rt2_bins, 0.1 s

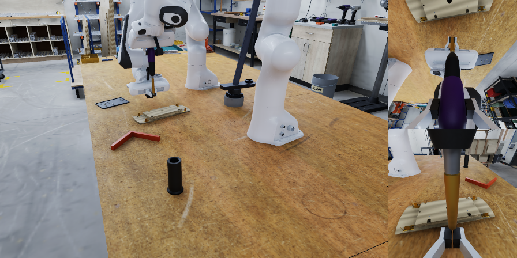R 399 -91 77, -4 96 -26, 100 4 0, 2. L 398 -80 279, 4 -44 -90, 100 8 0, 34. Camera 692 1173 509, -33 -84 -44, -93 37 0

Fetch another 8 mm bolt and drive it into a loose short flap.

0 128 128 128 128 128 128 255 128 128 128 128 128 128 255
